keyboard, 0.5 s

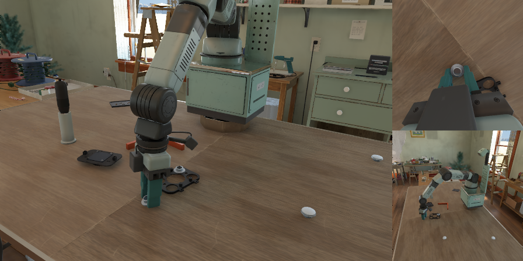R -94 398 583, -6 100 -3, -48 0 88, 31. Camera 414, 1 37 93, 100 -3 0

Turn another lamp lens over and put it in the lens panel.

> d1 i1 l3 z15
